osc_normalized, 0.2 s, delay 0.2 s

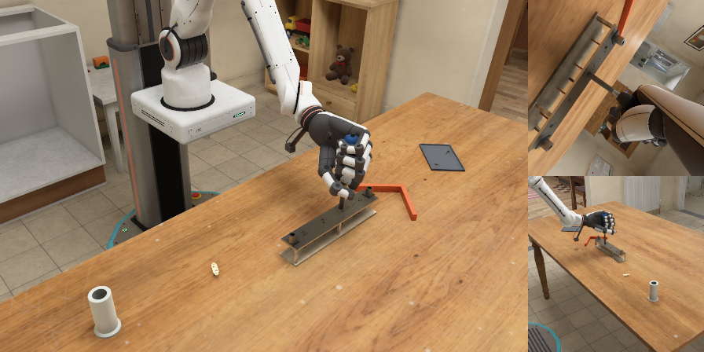R 763 -110 162, 59 -79 -17, 77 61 -17, 0, tips 49 92 146, 29 59 91, 8 55 93, -14 51 86, -31 49 81. Base. Camera 1229 -779 717, -60 58 -55, 69 73 1

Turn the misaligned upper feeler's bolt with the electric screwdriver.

[0.031, 0.030, -0.002, 0.000, 0.006, 0.129, 1.00, 0.000, 0.000, 0.000, 0.000, 0.000, 0.000, 0.000, 0.000, 0.000, 0.000, 0.000, 0.000, 0.000, 0.000, 0.000, 0.000, 0.000, 0.000]
